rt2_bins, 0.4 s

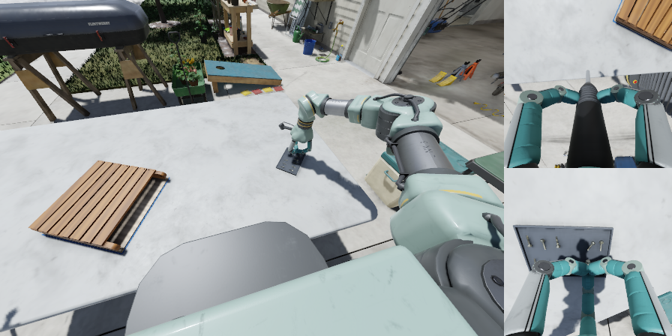R 582 -370 790, -1 0 -100, 32 -95 -1, 0, tips 0 -7 133, 7 4 133, -7 4 132. L 321 743 1092, 0 0 -100, 43 -91 0, 28, tips 0 23 132, 18 -11 133, -19 -12 133. Base. Head -15 50. Camera 101 -27 1352, 61 -16 -78, -26 -97 0

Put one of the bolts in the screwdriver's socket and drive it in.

0 128 131 130 128 127 128 254 128 128 128 128 128 128 128 128 128 128 133 125 127 128 128 232 128 128 128 128 128 128 128 128 128 128 129 128 128 128
